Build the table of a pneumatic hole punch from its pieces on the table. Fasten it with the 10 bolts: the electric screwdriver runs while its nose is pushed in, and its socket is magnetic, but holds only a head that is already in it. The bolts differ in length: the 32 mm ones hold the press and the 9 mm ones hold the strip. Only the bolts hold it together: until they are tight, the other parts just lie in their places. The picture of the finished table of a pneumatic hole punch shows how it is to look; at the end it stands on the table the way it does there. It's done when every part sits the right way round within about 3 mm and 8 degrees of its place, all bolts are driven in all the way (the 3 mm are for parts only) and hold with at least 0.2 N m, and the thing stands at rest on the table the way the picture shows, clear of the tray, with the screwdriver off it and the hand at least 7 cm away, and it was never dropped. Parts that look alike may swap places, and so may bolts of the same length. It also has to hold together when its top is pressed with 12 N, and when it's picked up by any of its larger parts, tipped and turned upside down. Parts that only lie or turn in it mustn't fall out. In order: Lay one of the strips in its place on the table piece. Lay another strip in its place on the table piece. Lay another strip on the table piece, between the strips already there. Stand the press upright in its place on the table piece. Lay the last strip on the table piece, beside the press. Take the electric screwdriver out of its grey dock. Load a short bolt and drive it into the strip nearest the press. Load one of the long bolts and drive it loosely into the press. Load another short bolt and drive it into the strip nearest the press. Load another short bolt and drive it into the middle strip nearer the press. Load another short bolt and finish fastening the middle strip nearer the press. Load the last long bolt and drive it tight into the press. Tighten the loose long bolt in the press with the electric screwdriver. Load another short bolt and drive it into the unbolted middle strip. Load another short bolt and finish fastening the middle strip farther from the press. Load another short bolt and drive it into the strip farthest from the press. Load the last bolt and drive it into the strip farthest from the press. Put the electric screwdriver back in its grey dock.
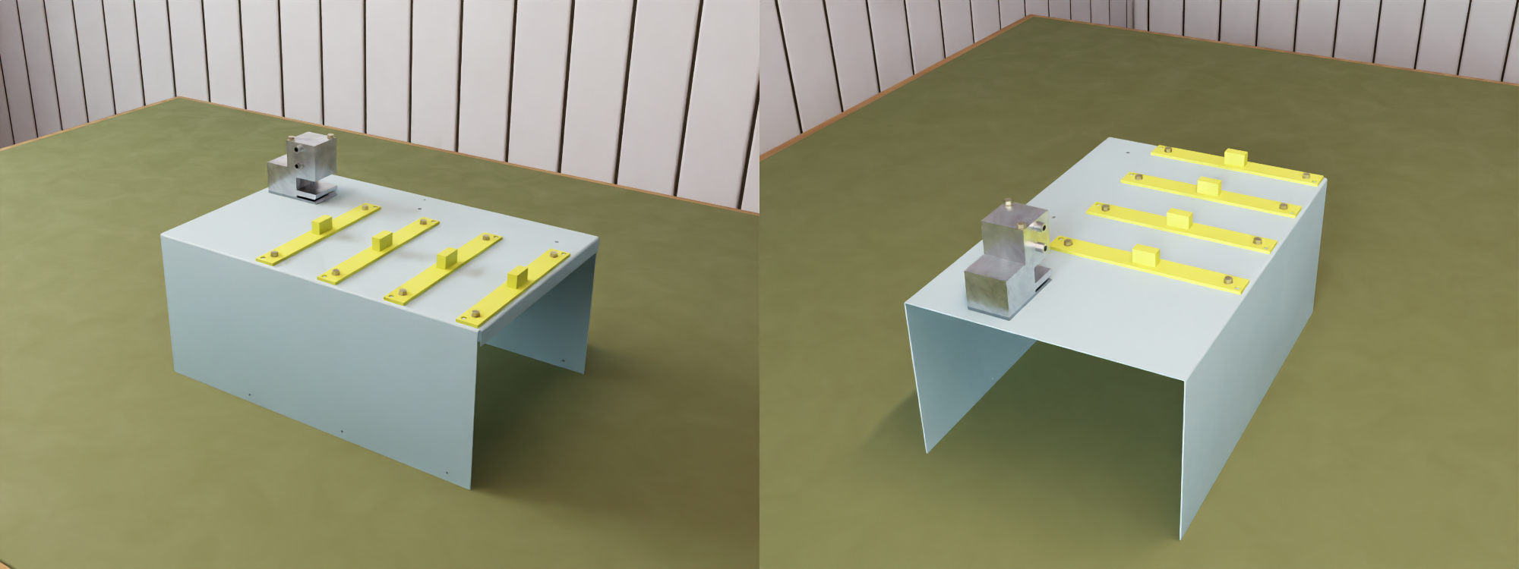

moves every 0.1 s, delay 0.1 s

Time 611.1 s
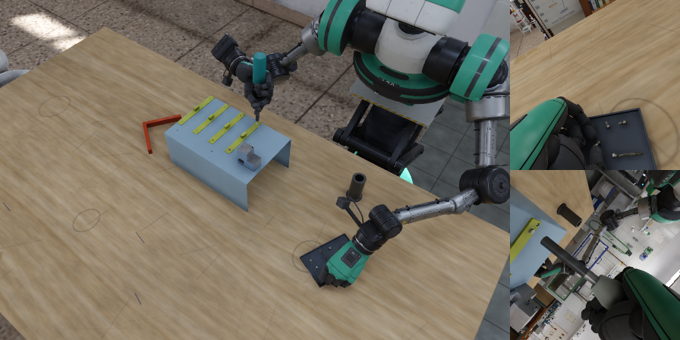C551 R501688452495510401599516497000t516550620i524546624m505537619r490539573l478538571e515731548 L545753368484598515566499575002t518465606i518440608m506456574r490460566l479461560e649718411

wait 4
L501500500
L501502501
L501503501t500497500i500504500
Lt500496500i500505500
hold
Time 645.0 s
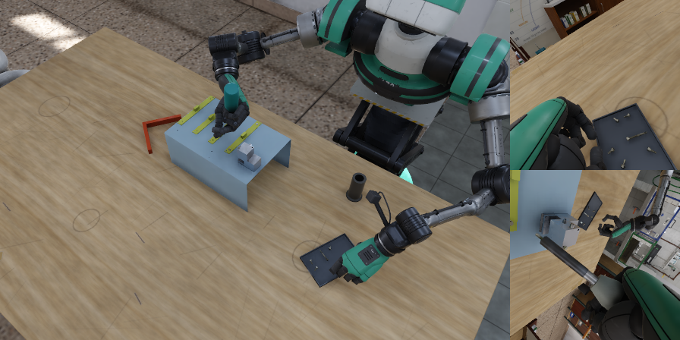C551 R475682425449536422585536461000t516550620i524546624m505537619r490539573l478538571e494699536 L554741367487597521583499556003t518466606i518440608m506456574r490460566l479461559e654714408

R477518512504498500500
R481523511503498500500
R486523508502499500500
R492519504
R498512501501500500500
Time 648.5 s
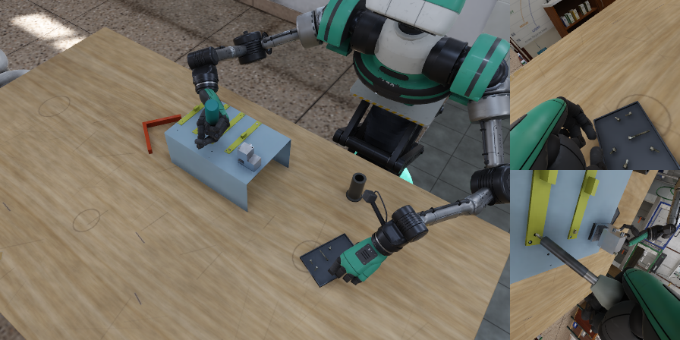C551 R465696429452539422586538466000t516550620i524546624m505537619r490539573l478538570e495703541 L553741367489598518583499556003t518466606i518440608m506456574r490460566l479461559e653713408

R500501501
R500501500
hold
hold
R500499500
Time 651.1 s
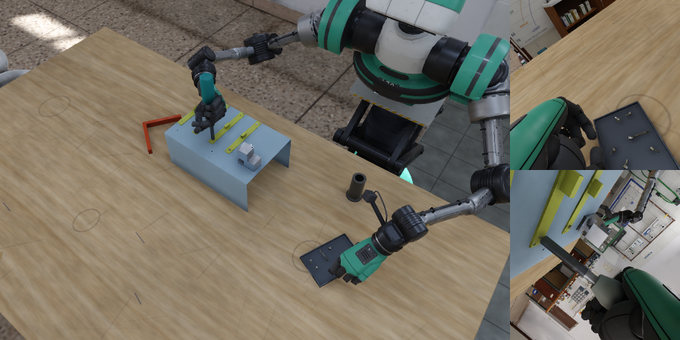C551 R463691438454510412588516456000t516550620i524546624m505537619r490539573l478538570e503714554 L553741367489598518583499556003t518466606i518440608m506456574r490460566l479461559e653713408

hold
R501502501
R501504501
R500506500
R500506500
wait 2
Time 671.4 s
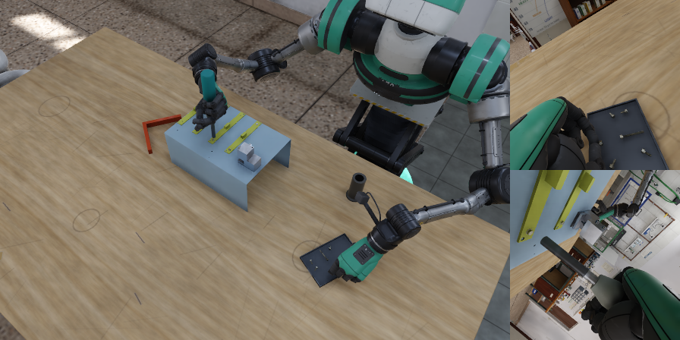C551 R464687437453510412588516455000t516550620i524546624m505537619r490539573l478538570e506722543 L552747369485597519575499566000t517461606i519448608m506456567r490458560l479459554e655717410

R529481484500504500500 L514478518514499514500
R527482484500504499500 L517476523516499516500
R527483485501503499500 L519475525517499517500
R530484484501503500500 L518475525517499517500
R533485483500504500500 L516475522518499517500
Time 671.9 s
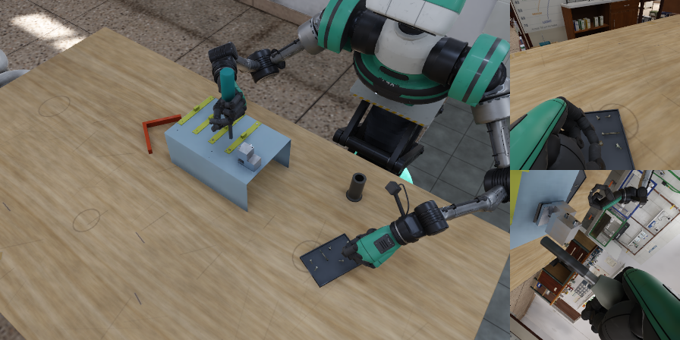C551 R475680430448510415585515450000t516550620i524546624m505537619r490539573l478538570e505721540 L558737379465585538574501567000t517461606i519448608m506456567r490458560l479459554e668720414

R536487481500504500500 L512474520518499517500
R534489481500504500500 L507474518518499517500
R530491483500504500500e503501477 L502476518518499517500
R531491482500504499500 L497476516518499518500
R536490480501504499500 L492476515518499518500
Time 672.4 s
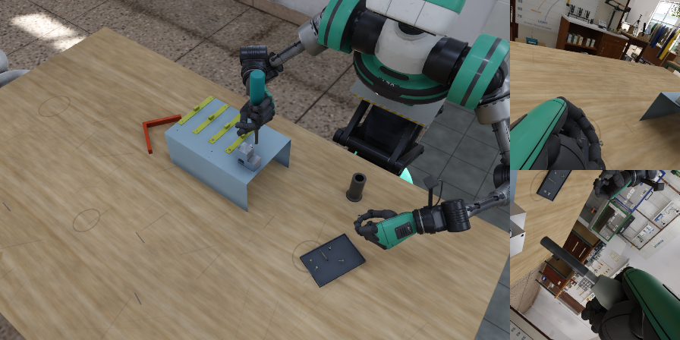C551 R493674419441509419581516443000t516550620i524546624m505537619r490539573l478538570e504719531 L563721391441552561572501569000t517461606i519448608m506456567r490458560l479459554e678725422

R538490478501504500500 L488477513517499517500
R537491478500504500500 L485479511517499517500
R533492480500504500500e512500467 L482479511517499518500
R530493483501503499500 L479480511517499518500t501498500
R532492483501504499500 L481481511516499516500
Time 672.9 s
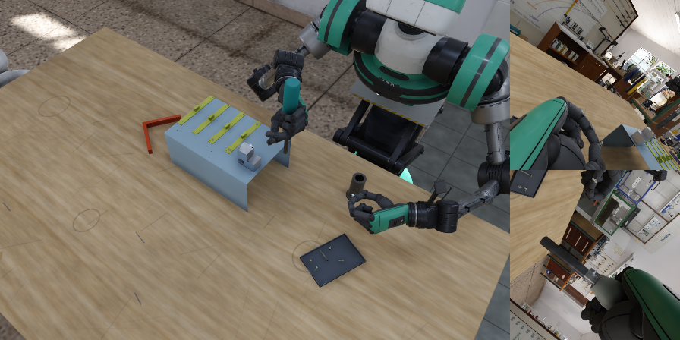C551 R511669408435509424576516437000t516550620i524546624m505537619r490539573l478538570e508718514 L557707397429511570570501571000t517461606i519448608m506456567r490458560l479459554e671734430

R537490481500504500500 L486484510514499513500
R538490480500504500500 L492488508511499510500i500503498
R533492482500504500500 L496492506507499507500t500498499
R530494483500503499500e512489475
R530494483500503499500e505481478 L499498502501500501500
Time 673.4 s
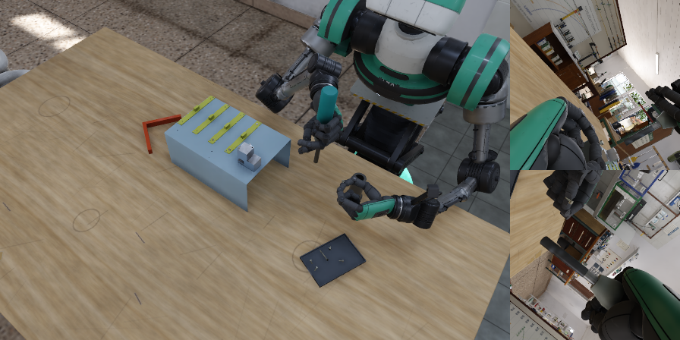C551 R527665398430509429571516432000t516550620i524546624m505537619r490539573l478538570e515715497 L550699402429480568569499572000t518461606i519448608m506456567r490458560l479459554e662741438

R529497483501503500500e501478482 L500499501
R526501485501503500500e500480486
R518508491e496487494
R509512496500501499500
R502510499e496501504
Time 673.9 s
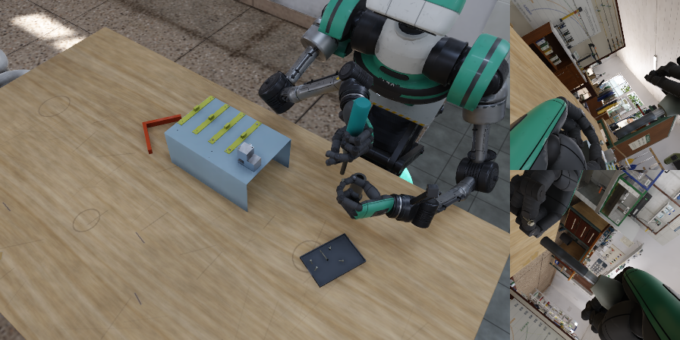C551 R541666390426509433567516428000t516550620i524546624m505537619r490539573l478538570e516706489 L550699402429479568569499572000t518461606i519448608m506456567r490458560l479459554e662741438

hold
hold
hold
R500499501
hold
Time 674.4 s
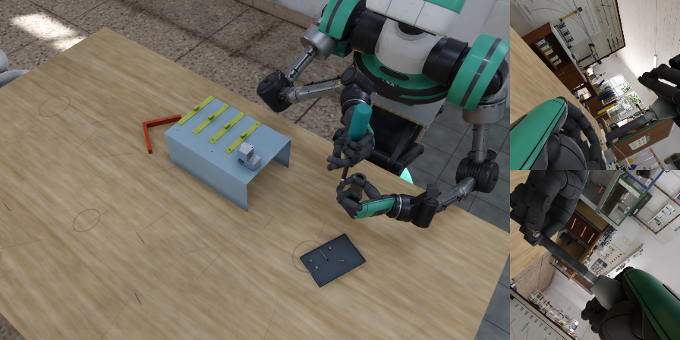C551 R541669389426509433567515428000t516550620i524546624m505537619r490539573l478538570e515706490 L550699402429479568569499572000t518461606i519448608m506456567r490458560l479459554e662741438

hold
hold
Li501503499
hold
hold
Lt500497498
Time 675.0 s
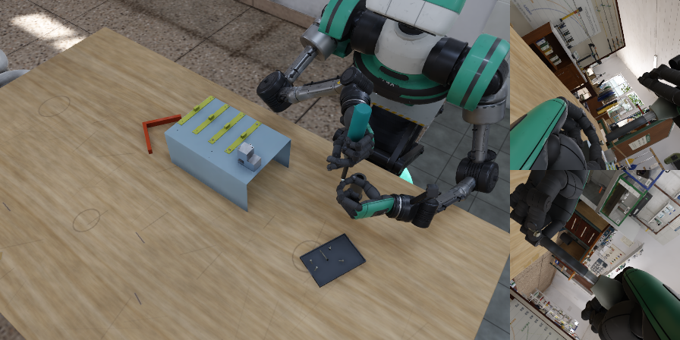C551 R541669389426509433567515428000t516550620i524546624m505537619r490539573l478538570e515706490 L550699402429479568569499572000t518461606i520449608m506456567r490458560l479459554e662741438

hold
hold
hold
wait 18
R500499501501502499500
R498499503501508499500e499490495
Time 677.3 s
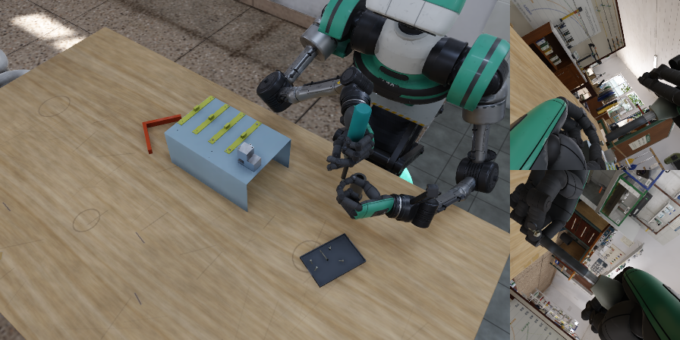C551 R541669389426509433567515428000t516550620i524546624m505537619r490539573l478538570e515706490 L550699402429479568569499572000t518461606i520449608m506456567r490458560l479459554e662741438

R496499505501514499500e500485492
R495499506501517500500
R496500507501517500500
R497503507501517499500
R498502506500515499500
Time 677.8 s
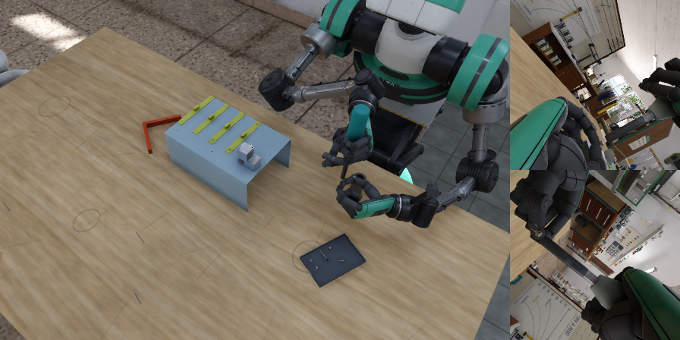C551 R538669392413510451550516415000t516550620i524546624m505537619r490539573l478538570e517701486 L550699402429479568569499572000t518461606i520449608m506456567r490458560l479459554e662741438

R499501504
R500500502
hold
R501500501
hold
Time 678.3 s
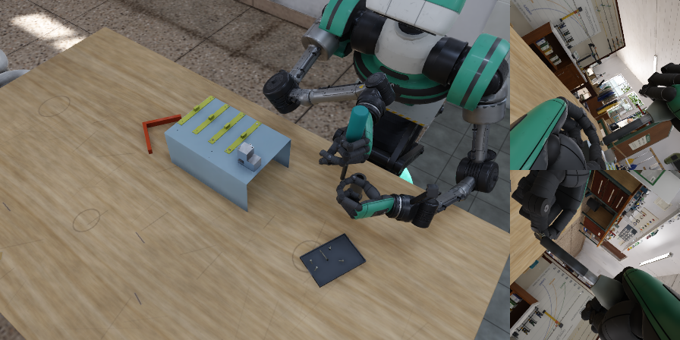C551 R537670394408510463538516409000t516550620i524546624m505537619r490539573l478538570e520701483 L550699402429479568569499572000t518461606i520449608m506456567r490458560l479459554e662741438

R501500500
R501500500500497499500
hold
R499499503500504499500
R498499504501508500500
R501499501501503500500
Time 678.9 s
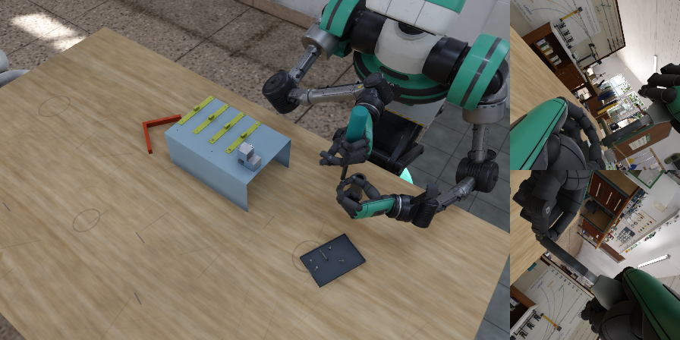C551 R537671394408511463538515409000t516550620i524546624m505537619r490539573l478538570e520701484 L550699402429479568569499572000t518461606i520449608m506456567r490458560l479459554e662741438

R502499499500497499500
R500499500500497499500
hold
hold
hold
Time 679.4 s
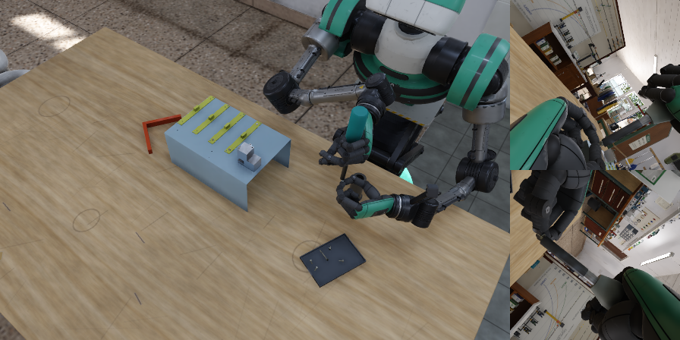C551 R537671394407511464537516409000t516550620i524546624m505537619r490539573l478538570e520701483 L550699402429479568569499572000t518461606i520449608m506456567r490458560l479459554e662741438

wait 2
Li500502499l500500501
L500499501t501498499
hold
L500500501r500500501
L500501500i500501499m500500501
L500502500
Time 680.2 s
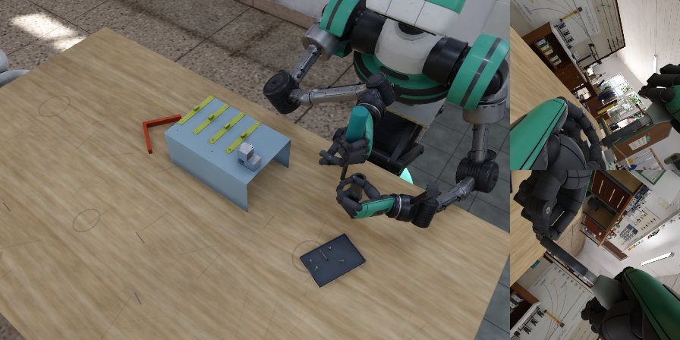C551 R537671394407511464537516409000t516550620i524546624m505537619r490539573l478538570e520701483 L550699402429479568569499572000t518461606i520449608m506456567r490458560l478459554e662741438

L500503500
L501505501l501501501
L501506501
L501506500m500500501
L500505500
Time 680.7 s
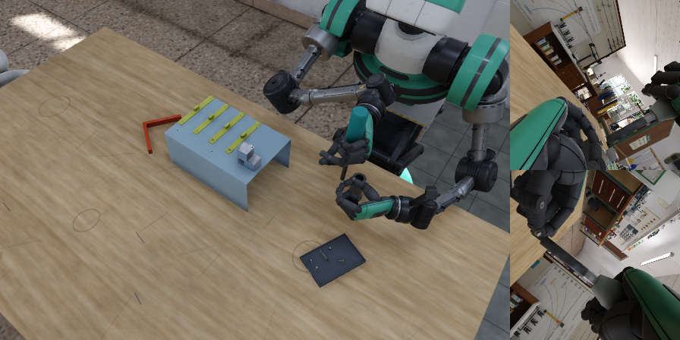C551 R537671394407510464537516409000t516550620i524546624m505537619r490539573l478538570e520701483 L550701402429479568569499572000t518461606i519448608m506456568r490458561l479460555e662741439

L500503500
L500501501
hold
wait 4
R500498500
R500496500
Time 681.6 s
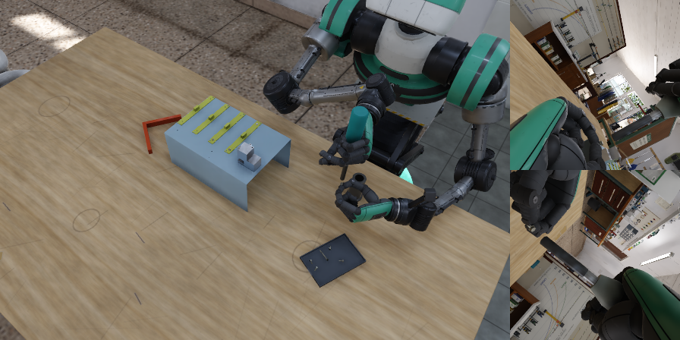C551 R537671394407510464537516409000t516550620i524546624m505537619r490539573l478538570e520701483 L550703402429479568569499572000t518461606i519448608m506456569r490458561l479460555e662742440

R500493501
R501493499500495499500 Lt500498499
R503494496500488499500
R504497495500483500500 L500498501
R505498494499481500500 L500494501
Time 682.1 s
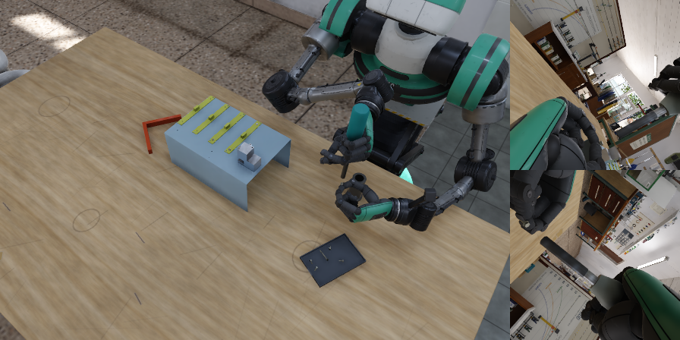C551 R538669393410511457544516412000t516550620i524546624m505537619r490539573l478538570e519701484 L550703402429479568569499572000t518461606i519448608m506456569r490458561l479460555e662742440

R505498495499482499500 L500491500
R504499496499485499500 L501491500
R503499497500490499500 L501493500
R501499499500495500500
hold
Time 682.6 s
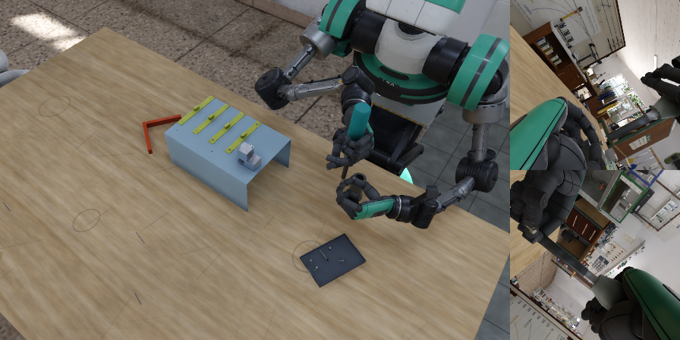C551 R541669390425509434566515427000t516550620i524546624m505537619r490539573l478538570e513704491 L550699402429479568569499572000t518461606i519448608m506456569r490458561l479460555e662741439

hold
hold
R500499500501500499500 L500499500
Li500502499
Lt500497499m500500499
R501499501 Lr500500499l500500499
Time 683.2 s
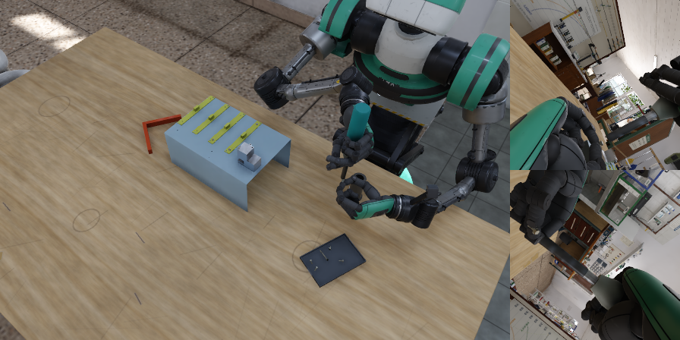C551 R541669389426509433567515428000t516550620i524546624m505537619r490539573l478538570e513704491 L550699402429479568569499572000t518461606i519448608m506456569r490458561l479460555e662741438

hold
Lt500497498m500500499l500499499
hold
hold
hold
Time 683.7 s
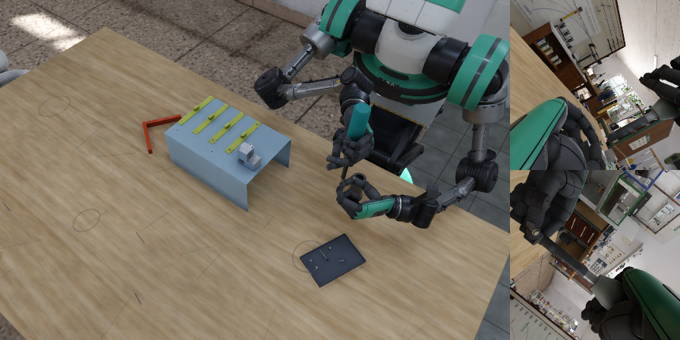C551 R541669389426509433567515428000t516550620i524546624m505537619r490539573l478538570e513704491 L550699402429479568569499572000t518461606i519448608m506456568r490459560l479459554e662741438

hold
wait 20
Li501503498
hold
hold
hold
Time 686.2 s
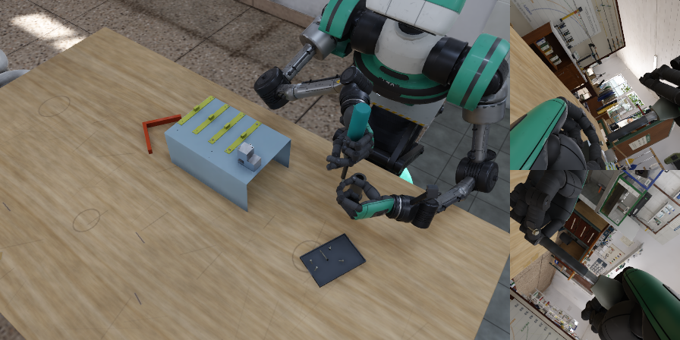C551 R541669389426509433567515428000t516550620i524546624m505537619r490539573l478538570e513704491 L550699402429479568569499572000t518461606i520448608m506456567r490459560l479459554e662741438

hold
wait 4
R501499500500495499500
R503499500498488499500
R503499500497484498500
R503499500497483497500e485502519
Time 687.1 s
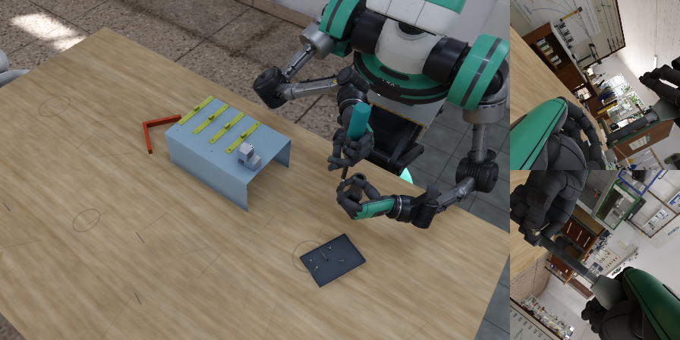C551 R542669389431509428573514433000t516550620i524546624m505537619r490539573l478538570e512704493 L550699402429479568569499572000t518461606i520448608m506456567r490459560l479459554e662741438

R504499500497483497500
R504500500497482497500
R504500499497482497500
R503500499498482497500
R504501499498482498500
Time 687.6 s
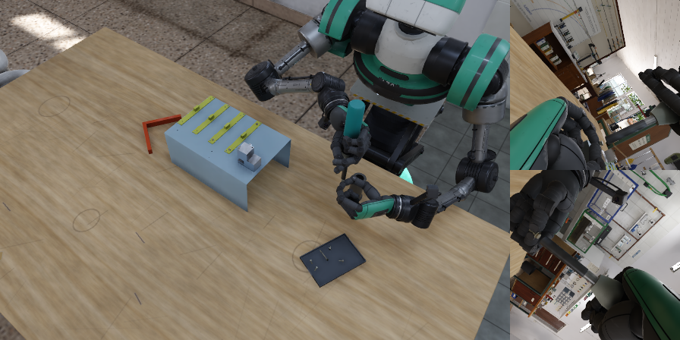C551 R545669388457506410590507457000t516550620i524546624m505537619r490539573l478538570e505705502 L550699402429479568569499572000t518461606i520448608m506456567r490459560l479459554e662741438

R504502499498483498500
R502501499499488498500
R501499499500494498500
R501499500
R501500501
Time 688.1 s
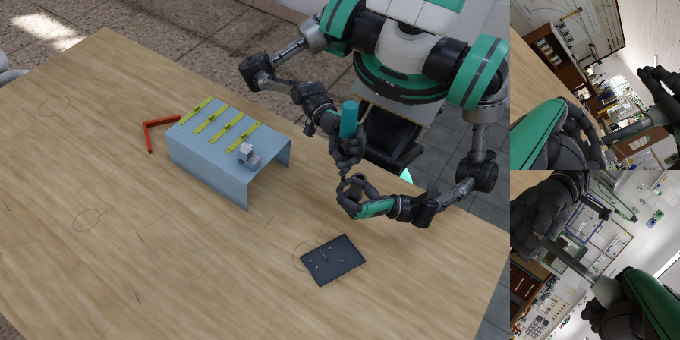C551 R547670387478504402598504479000t516550620i524546624m505537619r490539573l478538570e501701507 L550699402429479568569499572000t518461606i520448608m506456567r490459560l479459554e662741438

R501500501
R501500501
R502500501501498501500
R503500500500495501500
R500500500501499500500e497495501
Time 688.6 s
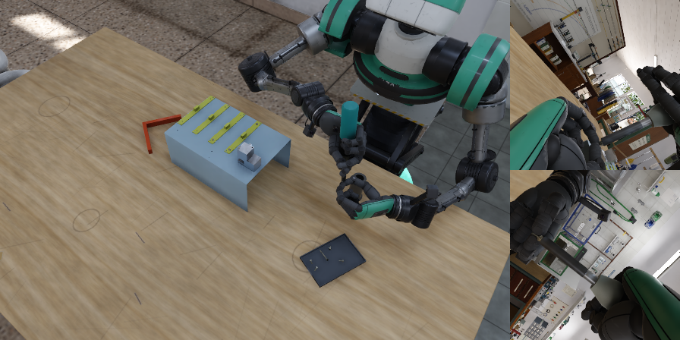C551 R547670387480504402598503480000t516550620i524546624m505537619r490539573l478538570e501701507 L550699402429479568569499572000t518461606i520448608m506456567r490459560l479459554e662741438

R497501500502507499500
R498501501
R501500501500500500500
R501500501499497500500e497495504
L500498501
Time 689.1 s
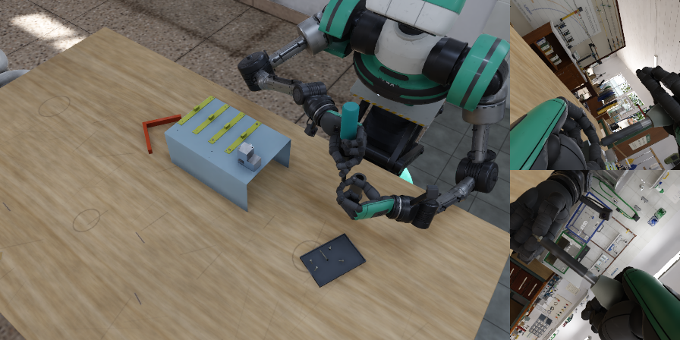C551 R547671387478505403597503478000t516550620i524546624m505537619r490539573l478538570e500700507 L550699402429479568569499572000t517461606i520448608m506456567r490459560l479459554e662741438

hold
hold
hold
Lt501497499
hold
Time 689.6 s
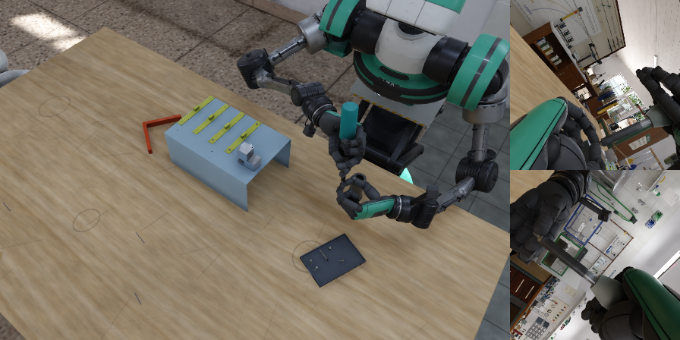C551 R547671387479505402598503479000t516550620i524546624m505537619r490539573l478538570e500699508 L550699402429479568569499572000t517461606i520448608m506456567r490459560l479459554e662741439

R501499500
R501498500 Li500502499
R501497500
hold
R501497501500500500500 Lt501497498
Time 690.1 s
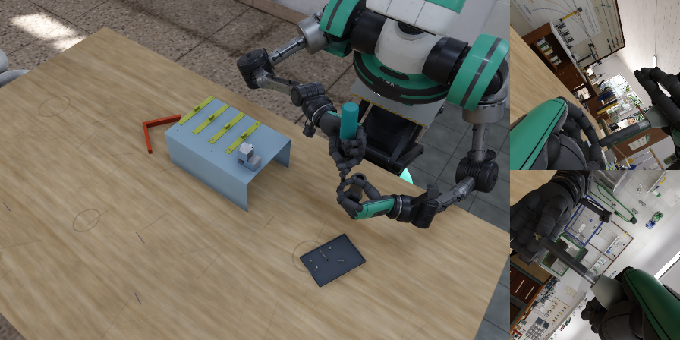C551 R547671387479504402598503480000t516550620i524546624m505537619r490539573l478538570e500699508 L550699402429479568569499572000t518461606i519448608m506456567r490458560l479459554e662741438

hold
hold
hold
hold
hold
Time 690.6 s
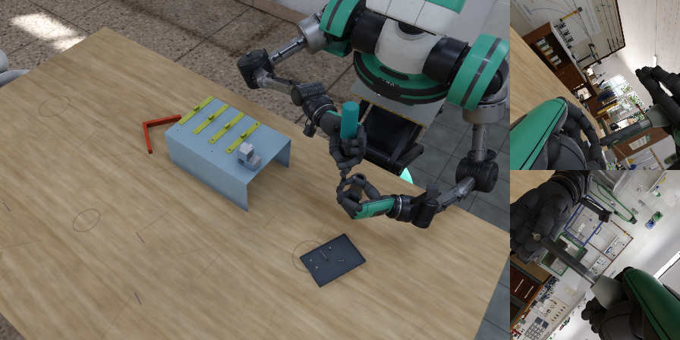C551 R547670387479504402598503480000t516550620i524546624m505537619r490539573l478538570e500699508 L550699402429479568569499572000t518461606i519448608m506456567r490459560l479459554e662741438

hold
Lm500500501
Lt500498499
L500501501r500500501l500501501
L501503500
L501506500e502501501
L501506500
L501506501
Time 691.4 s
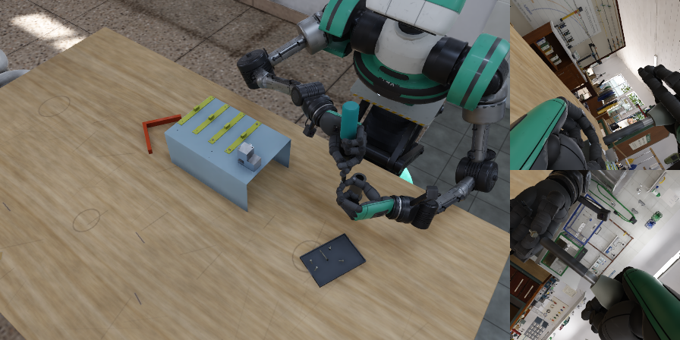C551 R547670387479504402598503480000t516550620i524546624m505537619r490539573l478538570e500699508 L550700402429479568569499572000t518461606i519448608m506456568r490459561l478460555e662741439

L501504501m500500501
hold
hold
L500500501
hold
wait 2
